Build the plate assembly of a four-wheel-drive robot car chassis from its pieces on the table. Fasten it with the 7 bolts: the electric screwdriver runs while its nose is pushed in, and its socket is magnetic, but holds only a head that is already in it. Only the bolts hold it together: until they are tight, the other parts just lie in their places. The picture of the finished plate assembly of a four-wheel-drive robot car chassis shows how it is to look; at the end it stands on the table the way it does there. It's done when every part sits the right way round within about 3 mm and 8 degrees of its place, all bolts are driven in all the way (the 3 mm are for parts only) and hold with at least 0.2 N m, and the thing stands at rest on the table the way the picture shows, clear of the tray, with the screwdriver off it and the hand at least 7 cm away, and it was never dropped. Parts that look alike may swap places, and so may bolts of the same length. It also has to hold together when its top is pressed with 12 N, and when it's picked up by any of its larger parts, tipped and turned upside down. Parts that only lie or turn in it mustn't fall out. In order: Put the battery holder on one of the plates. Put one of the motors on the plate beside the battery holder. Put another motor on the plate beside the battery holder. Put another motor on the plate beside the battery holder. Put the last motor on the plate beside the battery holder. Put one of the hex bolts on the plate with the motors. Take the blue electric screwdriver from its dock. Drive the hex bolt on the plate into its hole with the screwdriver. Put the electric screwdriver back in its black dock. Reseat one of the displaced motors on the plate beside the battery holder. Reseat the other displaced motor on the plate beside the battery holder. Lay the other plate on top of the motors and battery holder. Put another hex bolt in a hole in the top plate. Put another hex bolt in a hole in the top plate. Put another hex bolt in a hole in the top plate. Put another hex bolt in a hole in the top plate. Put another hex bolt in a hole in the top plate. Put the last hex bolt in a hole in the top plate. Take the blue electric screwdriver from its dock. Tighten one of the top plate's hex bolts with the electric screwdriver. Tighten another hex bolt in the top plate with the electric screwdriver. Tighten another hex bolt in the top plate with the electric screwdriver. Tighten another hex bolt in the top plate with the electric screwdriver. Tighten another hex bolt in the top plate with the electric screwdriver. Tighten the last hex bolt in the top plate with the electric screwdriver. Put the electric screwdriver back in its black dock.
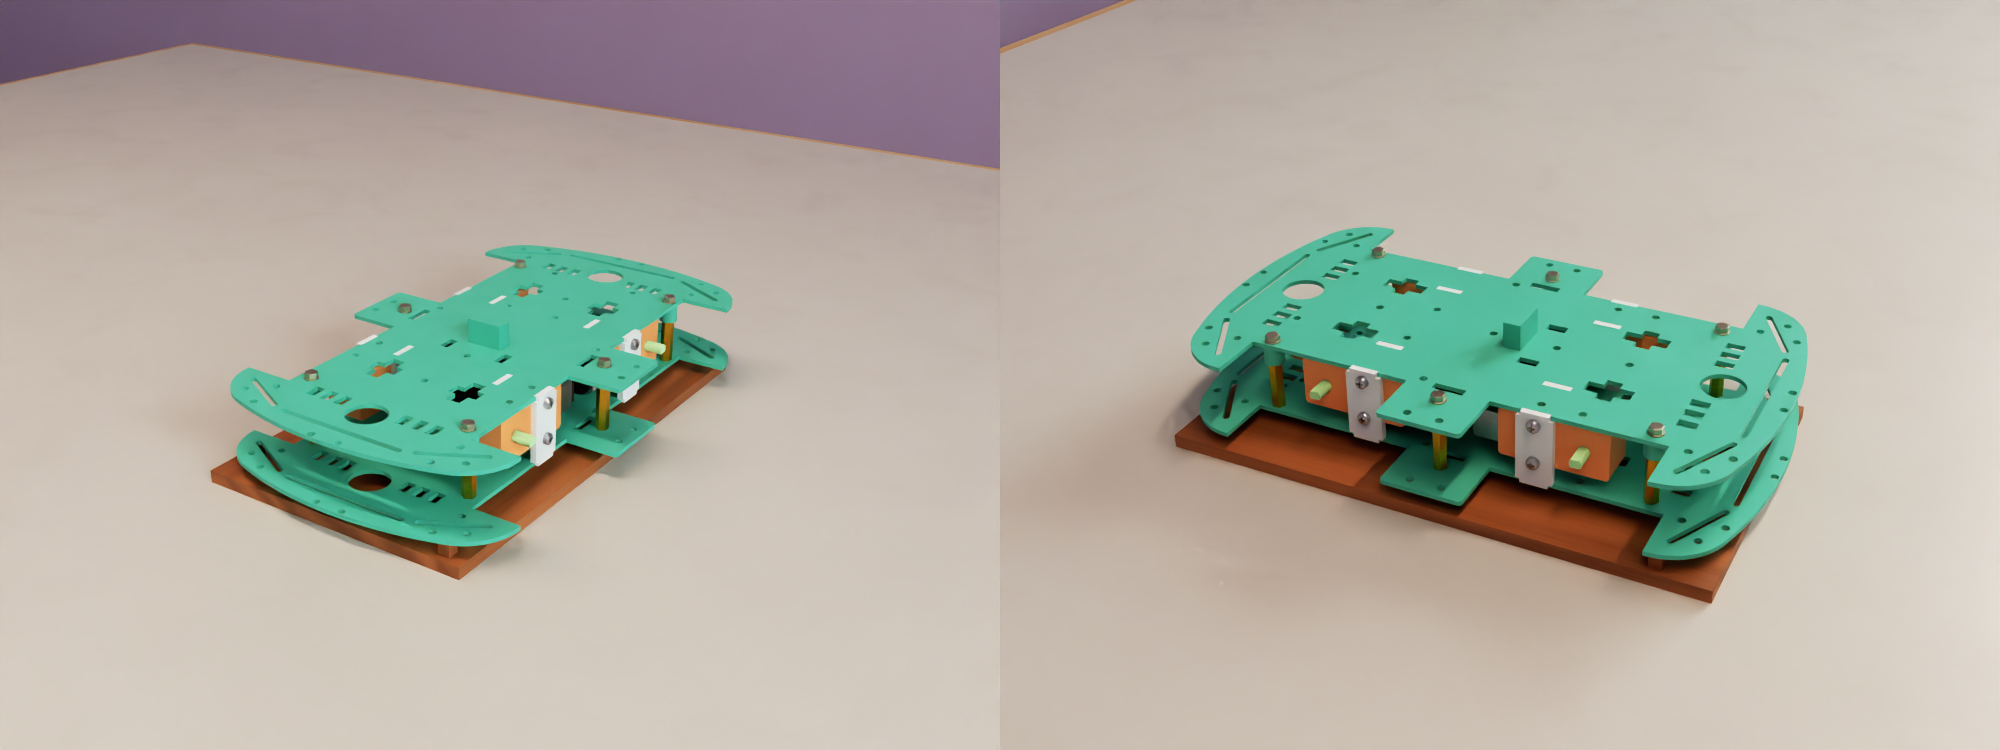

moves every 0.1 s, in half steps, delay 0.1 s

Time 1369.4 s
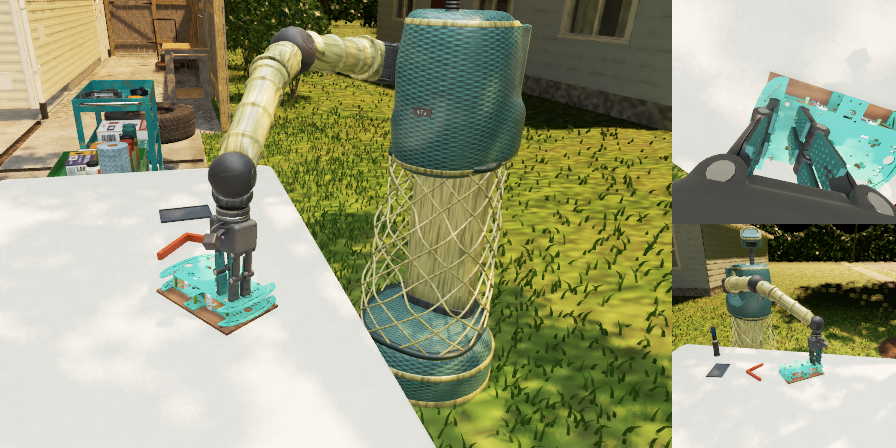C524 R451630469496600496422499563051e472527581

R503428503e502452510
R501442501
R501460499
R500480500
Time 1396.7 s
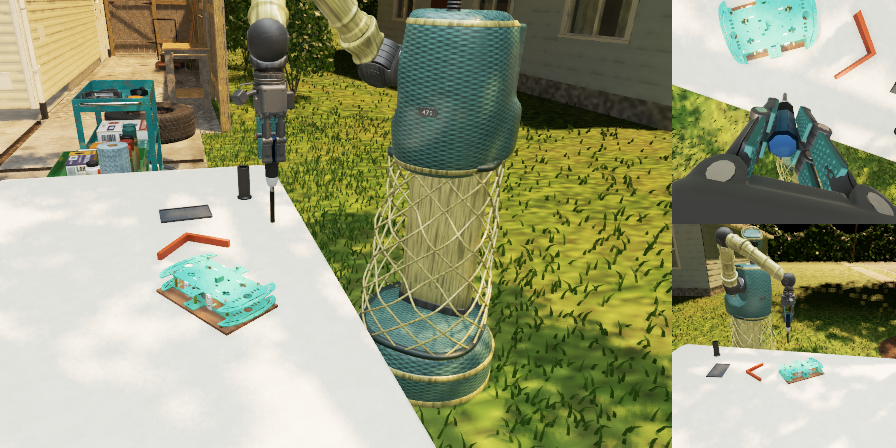C524 R464577519501600500464500593026e459462623

R456502441
R455514434
R462530441499500501500
R470546453
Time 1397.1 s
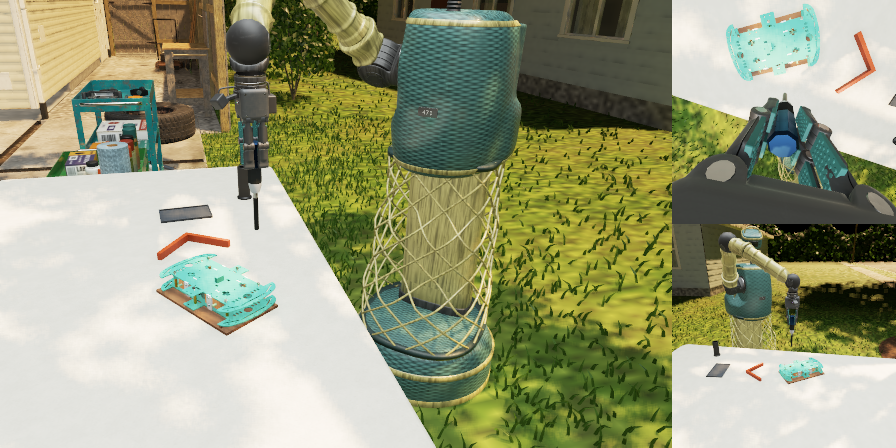C524 R456579508501600501464500593026e458469616

R477554468
R485552478
R492540488e503522479
R498524496
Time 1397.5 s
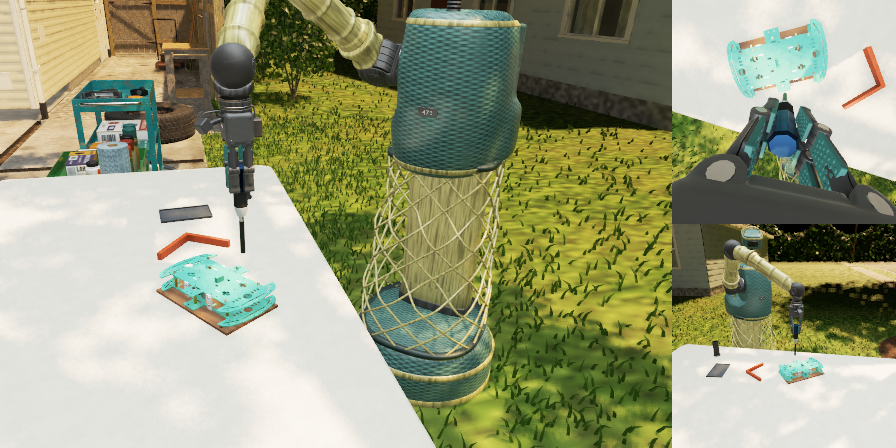C524 R450591500501600501464500593026e457480607

R500508500
hold
hold
hold
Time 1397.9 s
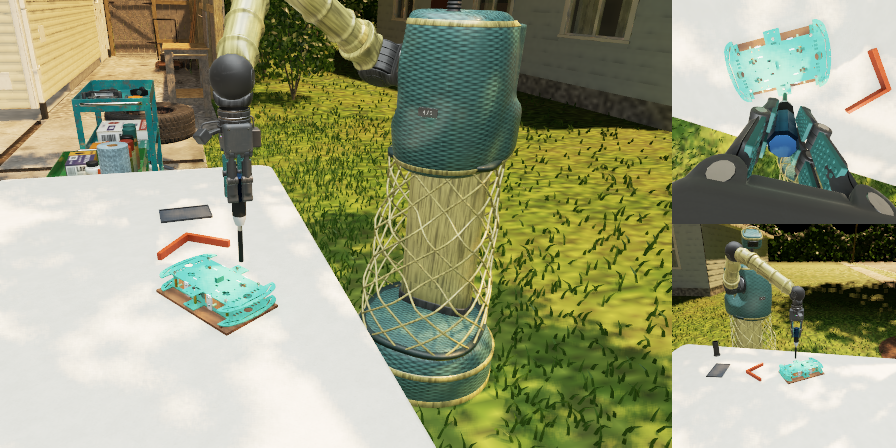C524 R449593500500600500464500593026e457481607

hold
hold
hold
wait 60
R498498496
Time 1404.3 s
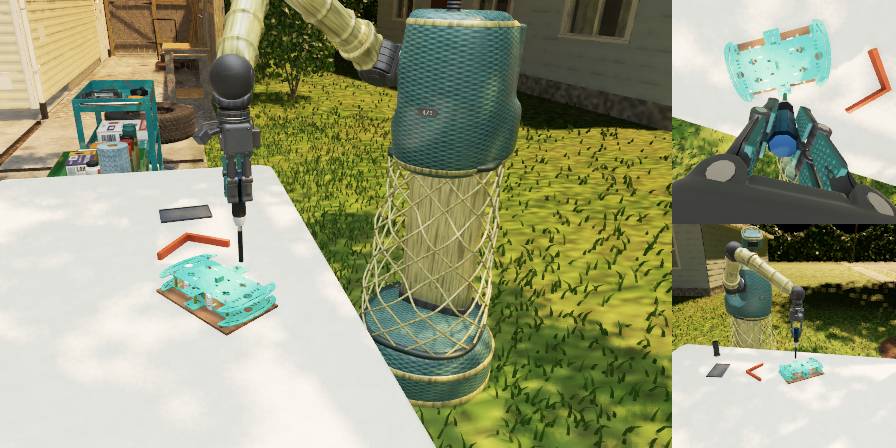C524 R449593500500600500464500593026e457481607

R494502492
R491506492
R491508492
R493506493
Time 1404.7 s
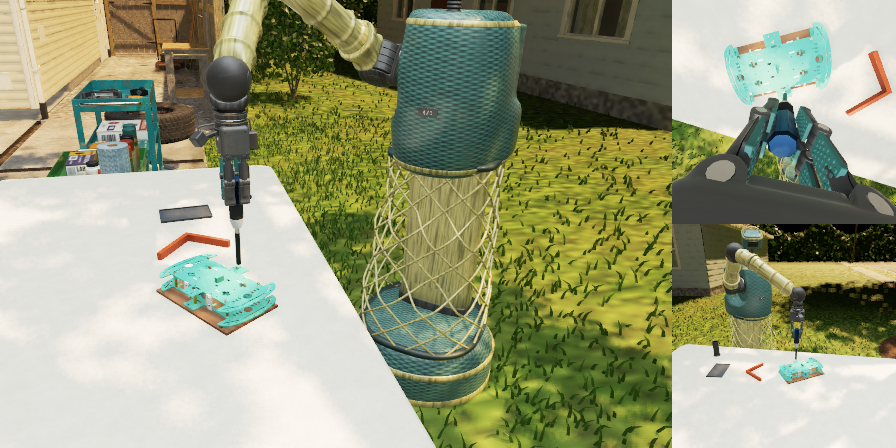C524 R448595498500600500464500593026e456483605

R497502497
R500502500
R501500499
R503500497
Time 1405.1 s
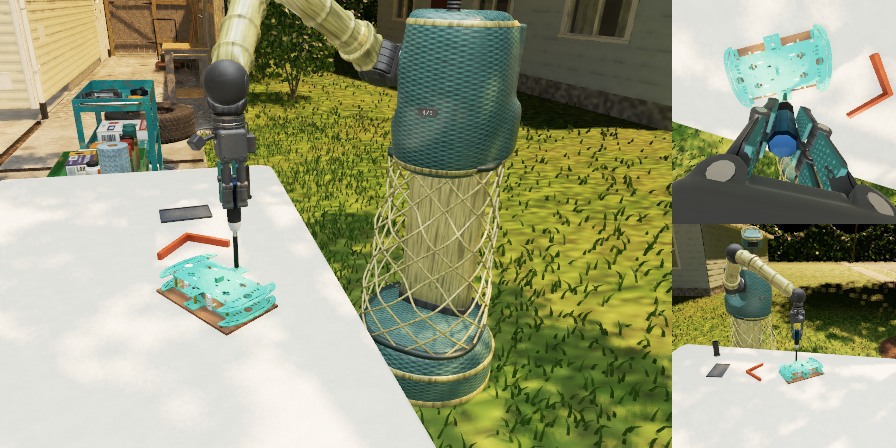C524 R447596497500600500464500593026e456484605

R503500497
R501502499
hold
R501506501
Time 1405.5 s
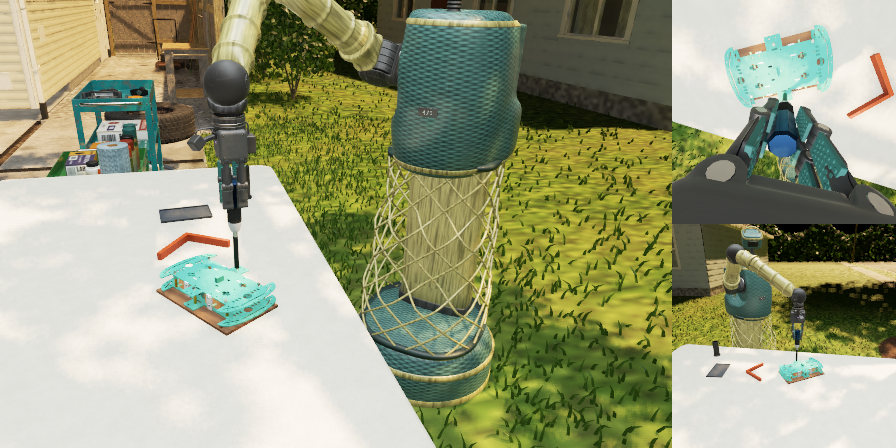C524 R447596497500600500464500593026e456484604

R501508501
R500510500
hold
R500508497
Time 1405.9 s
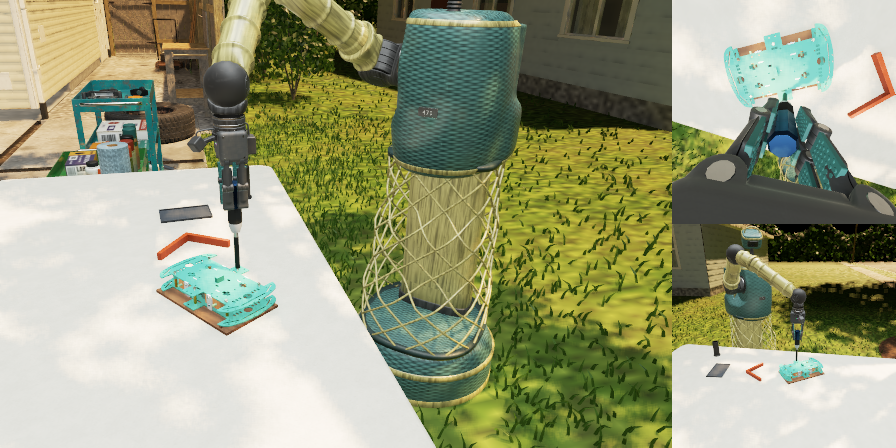C524 R448596497501600501464500593026e456485604

R501508499
hold
R500508500
R497510500
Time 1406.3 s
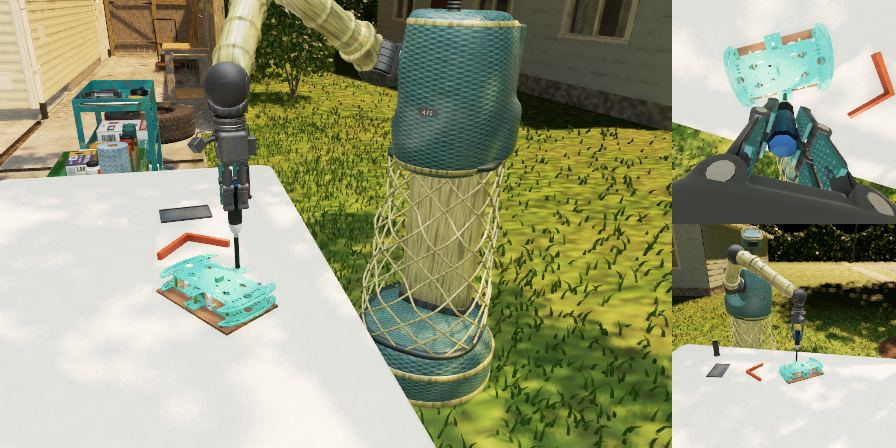C524 R448596497501600501464499593026e456485604

hold
hold
R500510500
hold
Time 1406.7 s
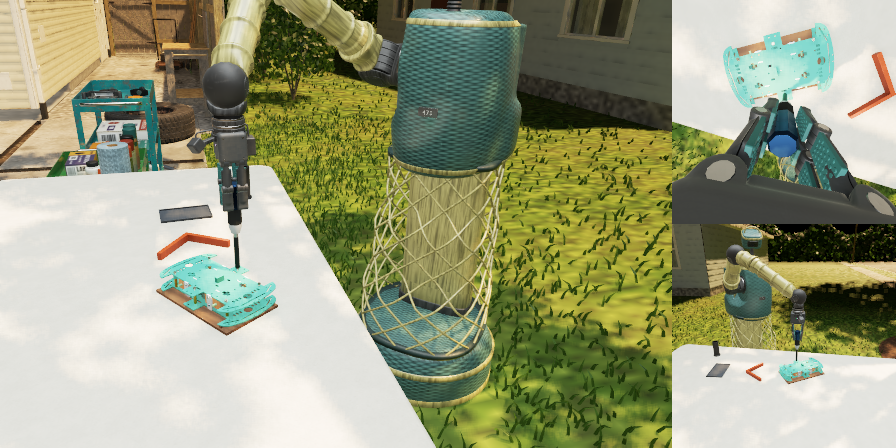C524 R448597497501600501464500593026e456485604

hold
R499510501
hold
hold
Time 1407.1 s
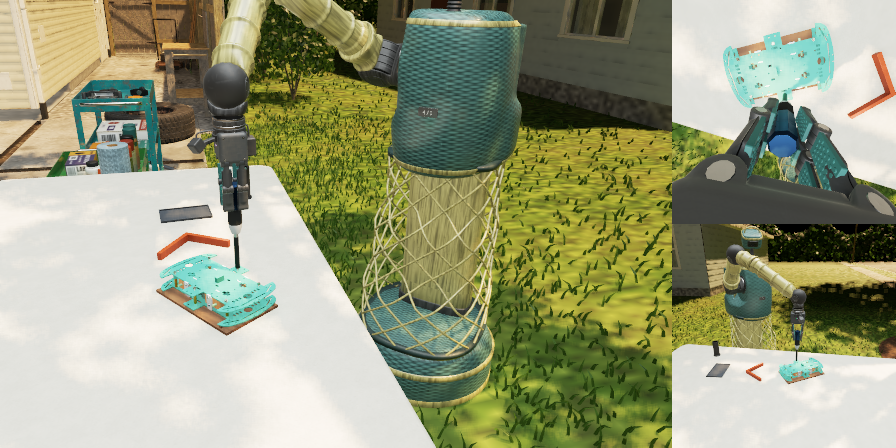C524 R448597497501600500464500593026e456485604

hold
R500512500
R499512501
hold
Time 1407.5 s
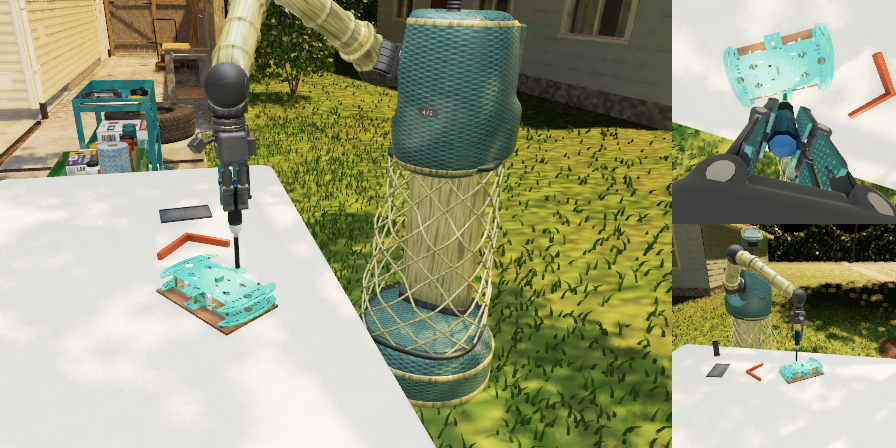C524 R448597497501600500464500593026e456485604

R497512500500500500500
R499512499
hold
hold
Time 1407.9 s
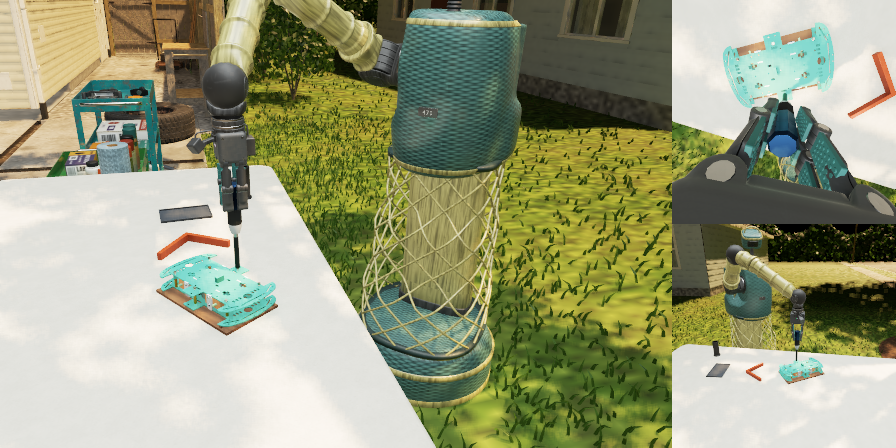C524 R447597497501600501464500593026e456486604

hold
R500512500
hold
hold
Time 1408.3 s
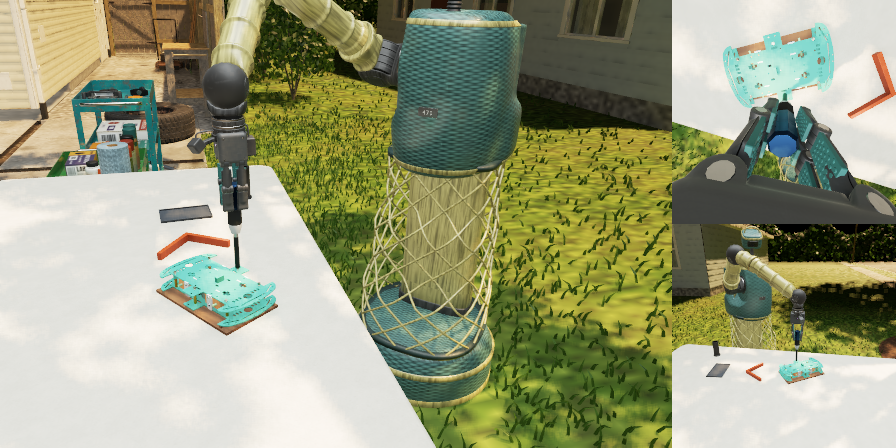C524 R447597497501600501464500593026e456485604

hold
hold
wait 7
R501506499
R501502499
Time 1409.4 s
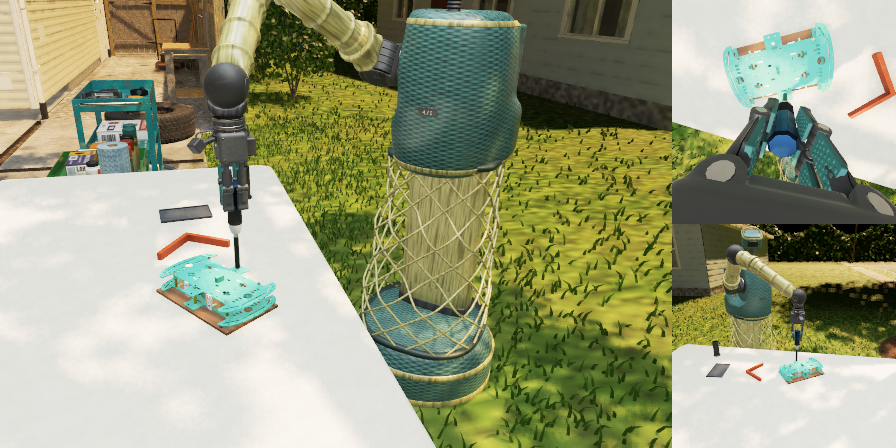C524 R448597497501600501464500593026e456485604

R500502500
R500504503
hold
R497506500
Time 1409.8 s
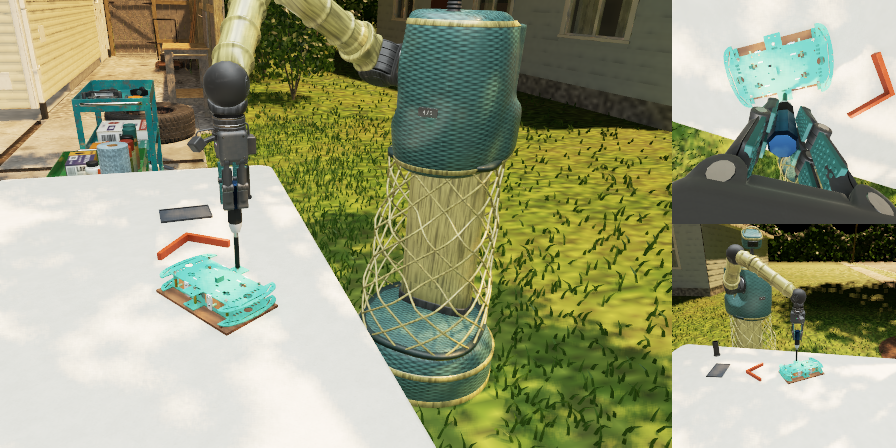C524 R448596497501600500464500593026e456485604

hold
R497508497
R500506497
hold
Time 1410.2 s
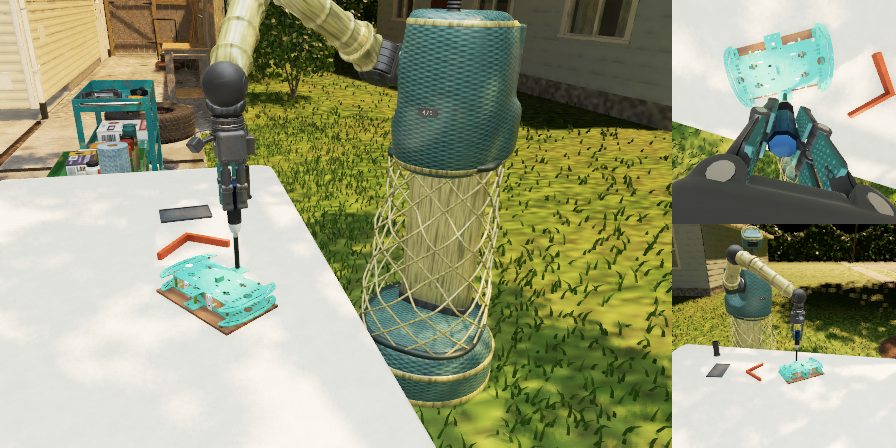C524 R447596497501600501464499593026e456486604

R501506499
hold
hold
R499508501
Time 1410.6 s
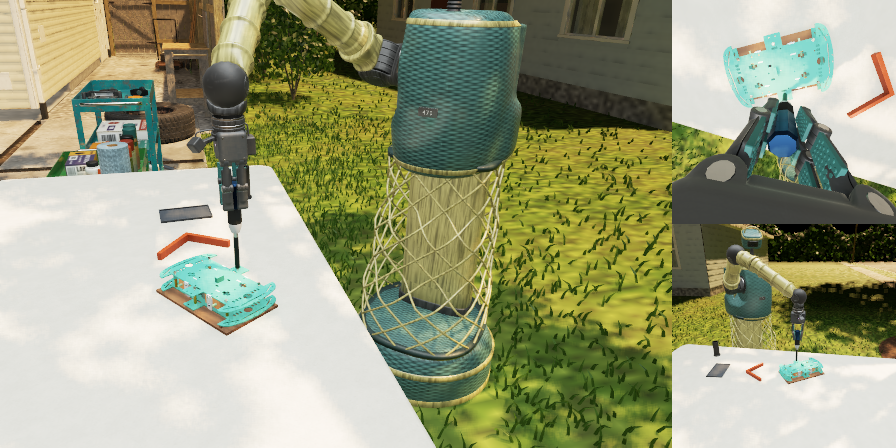C524 R447596497501600501464499593026e456486604

hold
hold
R499510499
hold
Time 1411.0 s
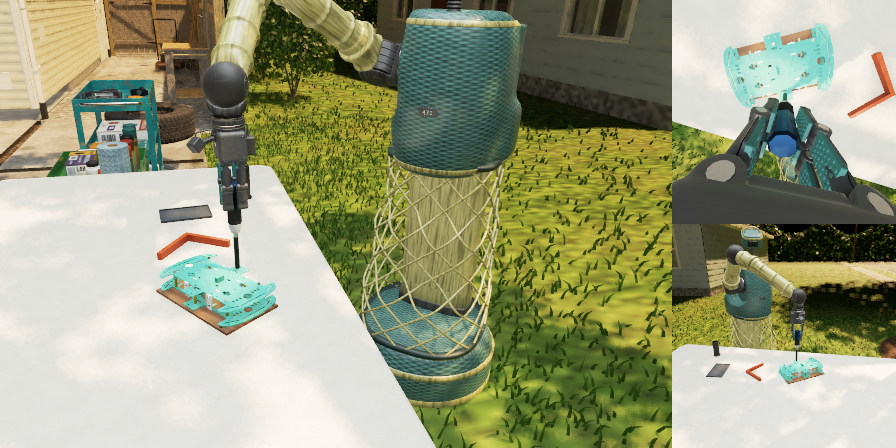C524 R447597497501600501464500593026e456486604

hold
hold
R500510500
hold
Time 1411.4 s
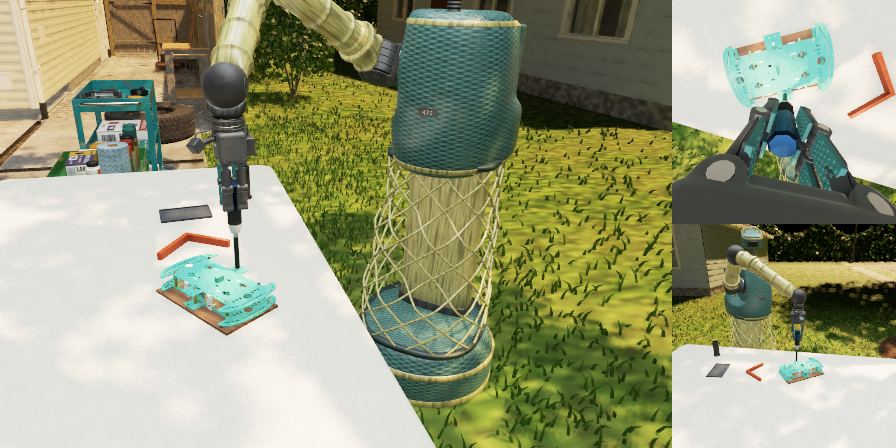C524 R447597497501600501464499593026e456486604

R499512499
R499512499
hold
hold
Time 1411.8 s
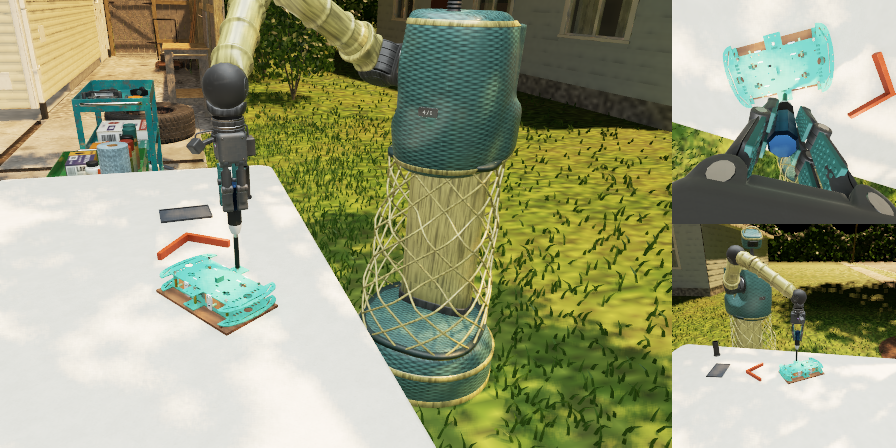C524 R447597497501600501464499593026e456486604

R500514500
hold
hold
hold
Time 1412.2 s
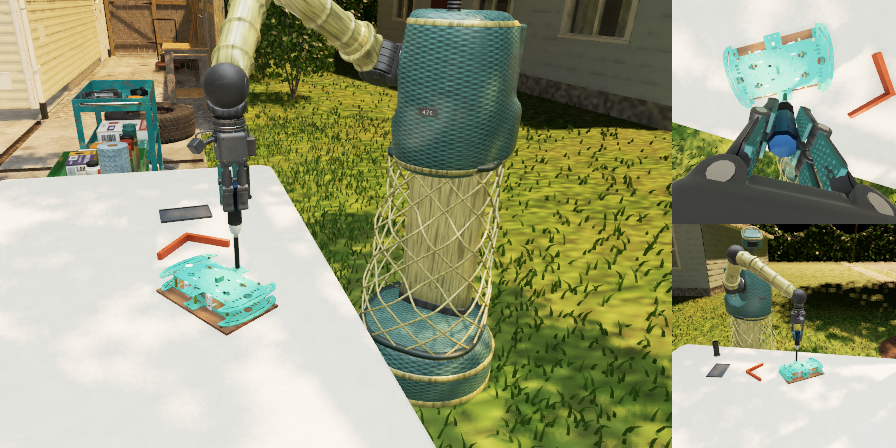C524 R447597497501600501464499593026e456486604

hold
hold
hold
R500512500
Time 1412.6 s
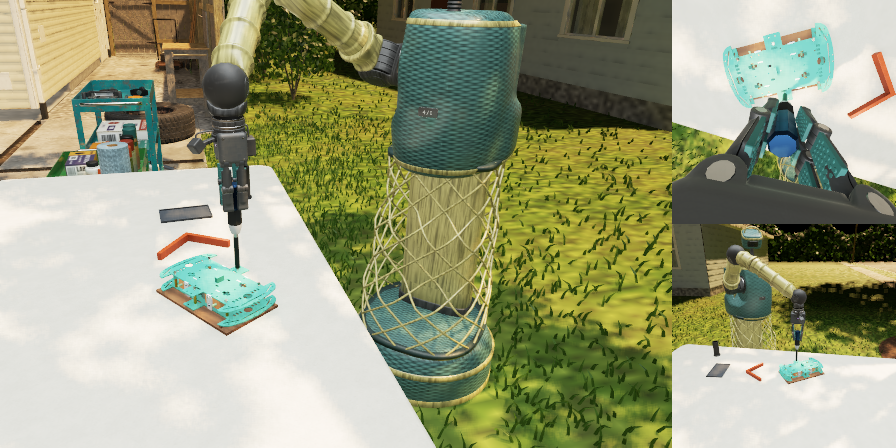C524 R447597497501600501464499593026e456486604

R500506503
R502502504
R497502503
R496504499
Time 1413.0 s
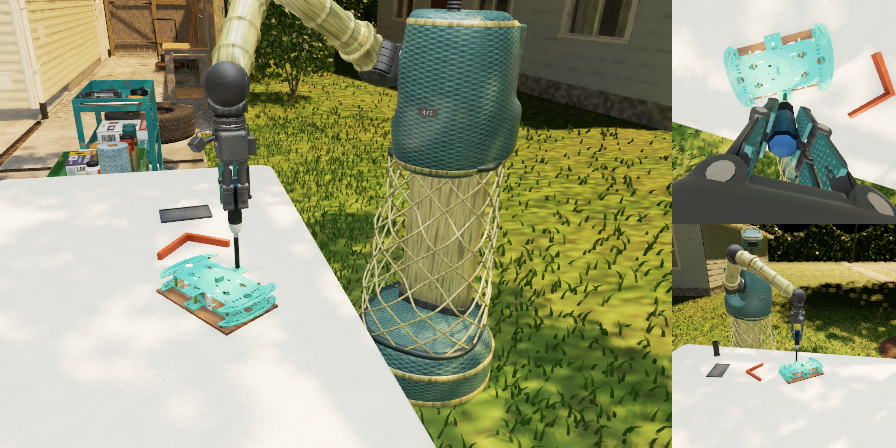C524 R448596497501600500464500593026e456485605

R497506497
R500508497
R503506497
R504506498
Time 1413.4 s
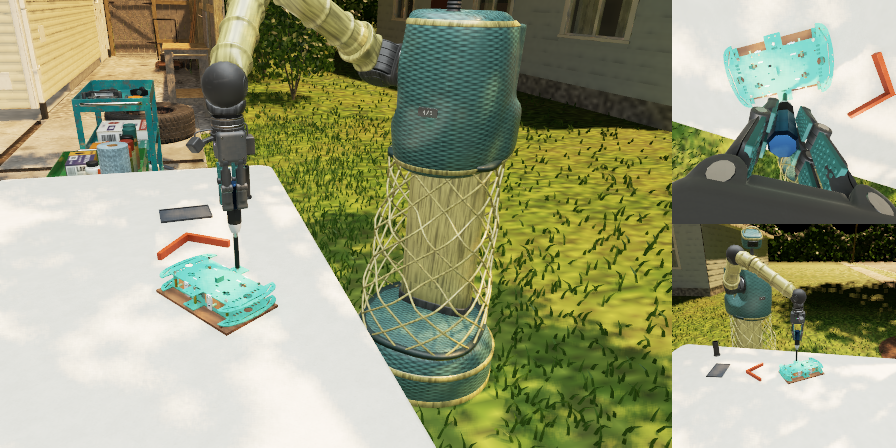C524 R447596497501600501464499593026e456486604

R503508500
R501508501
hold
R499506501
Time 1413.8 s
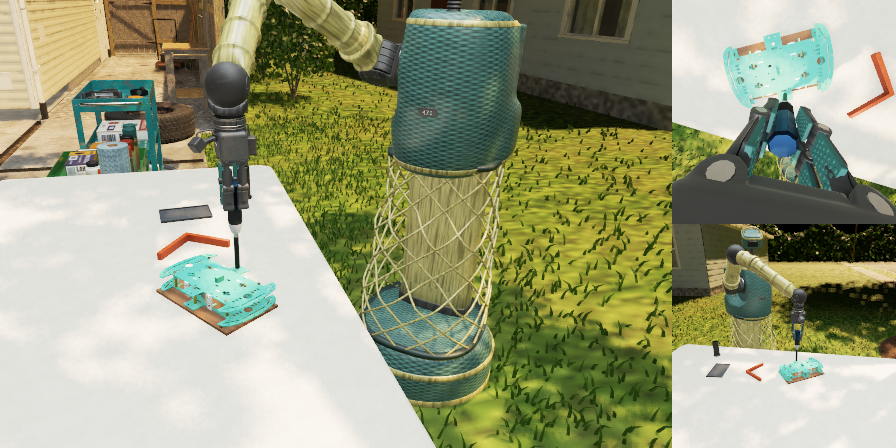C524 R448596497500600501464499593026e456485604

hold
R500508497
hold
R500510500
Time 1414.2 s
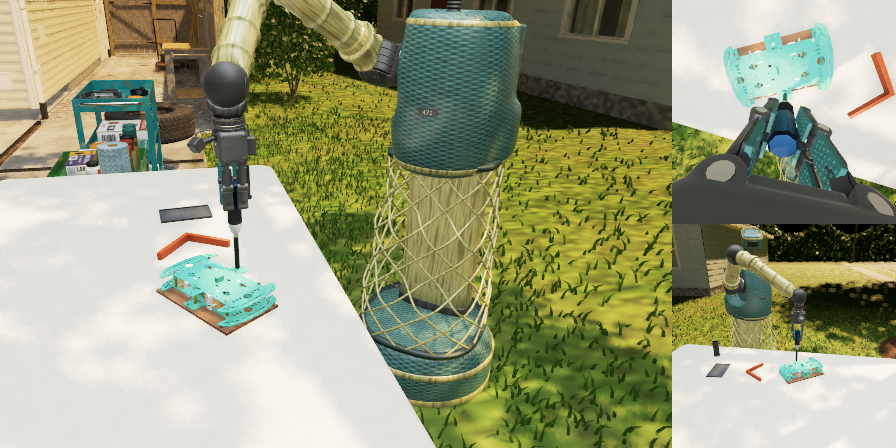C524 R448596497501600501464499593026e456485604

hold
R497508500
R499510499
hold
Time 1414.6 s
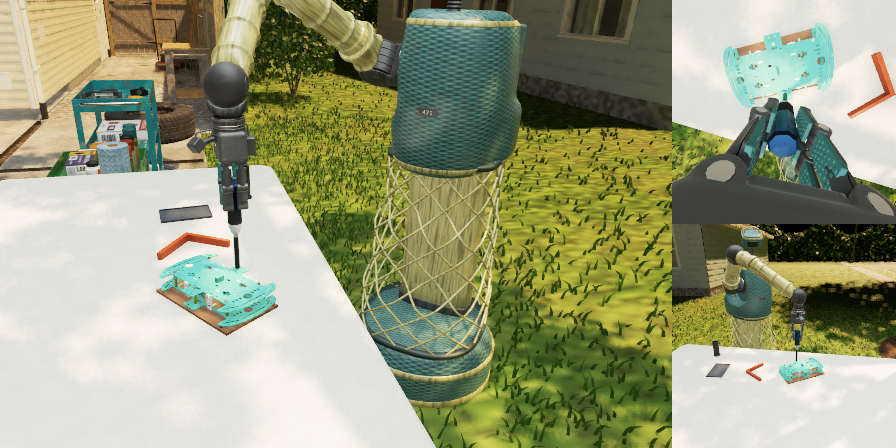C524 R447597497501600501464499593026e456486604

R500510500
hold
R499510501
hold
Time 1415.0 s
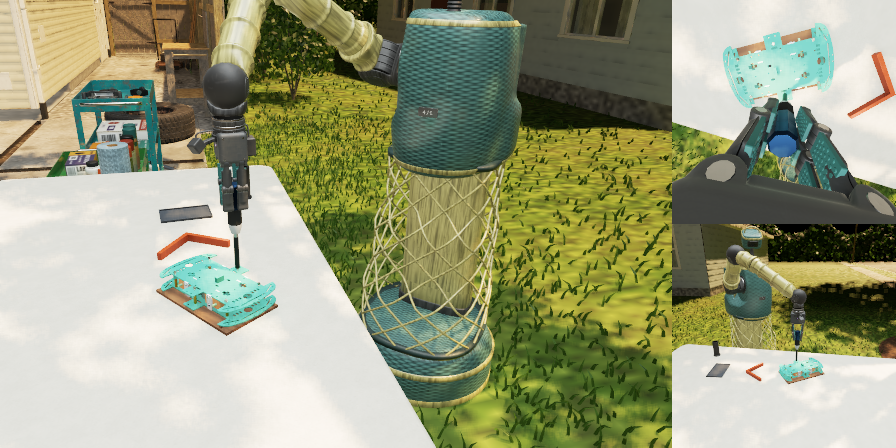C524 R447597497501600501464499593026e456486604

R500512500
R499514499
hold
hold
